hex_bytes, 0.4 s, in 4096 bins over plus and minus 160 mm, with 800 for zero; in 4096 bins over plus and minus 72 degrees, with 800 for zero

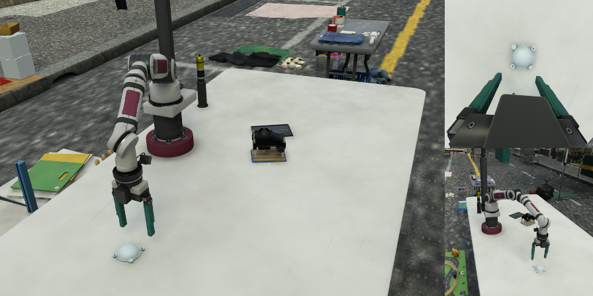R -243 713 923, 0 100 2, -89 -1 45, 75. Camera 1535, -2 47 88, 100 4 0

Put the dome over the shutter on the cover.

96886084B8057F87F10EB
